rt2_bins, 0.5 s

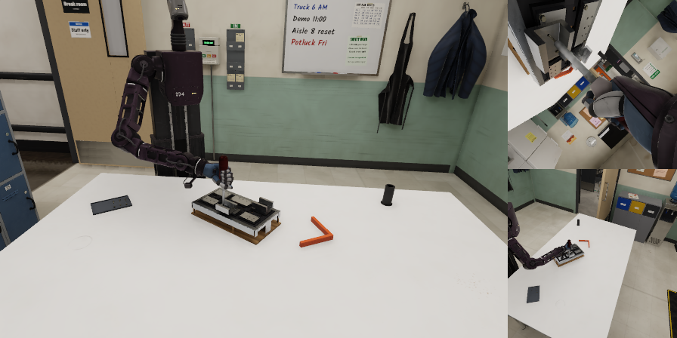R 582 7 186, 99 13 -9, -14 97 -19, 0, tips 31 55 85, 16 29 61, 5 28 61, -7 24 58, -18 23 57. Base. Camera 1461 -366 671, -81 43 -41, 46 89 2

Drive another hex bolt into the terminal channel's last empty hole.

0 128 127 128 129 128 128 255 128 128 128 128 128 128 128 128 128 128 128 128 128 128 128 128 128 128
